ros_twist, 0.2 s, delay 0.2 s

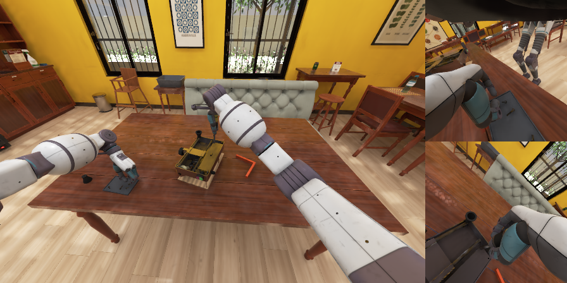R 911 -11 210, -6 -10 -99, 100 0 -6, 22, tips 21 32 152, 34 75 154, 9 73 153. L 674 443 30, -27 0 -96, 29 95 -8, 2, tips 24 -42 133, 27 -74 136, 9 -55 92. Base. Head 0 38. Camera 215 0 662, 79 0 -62, 0 -100 0

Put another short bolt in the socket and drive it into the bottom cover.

right_twist: {linear: {x: 0.000, y: 0.000, z: 0.000}, angular: {x: 0.00, y: 0.00, z: 0.00}}
right_gripper: {position: 0.007}
right_thumb: {thumb_x: 0.000, thumb_y: 0.000, thumb_z: 0.000}
right_index: {index_x: 0.000, index_y: 0.000, index_z: 0.000}
right_middle: {middle_x: 0.000, middle_y: 0.000, middle_z: 0.000}
left_twist: {linear: {x: 0.000, y: 0.000, z: 0.000}, angular: {x: 0.00, y: 0.00, z: 0.00}}
left_gripper: {position: 0.002}
left_thumb: {thumb_x: 0.000, thumb_y: 0.000, thumb_z: 0.000}
left_index: {index_x: 0.000, index_y: 0.000, index_z: 0.000}
left_middle: {middle_x: 0.000, middle_y: 0.000, middle_z: 0.000}
cmd_vel: {linear: {x: 0.000, y: 0.000}, angular: {z: 0.00}}
head: {pan: 0.00, tilt: 0.00}
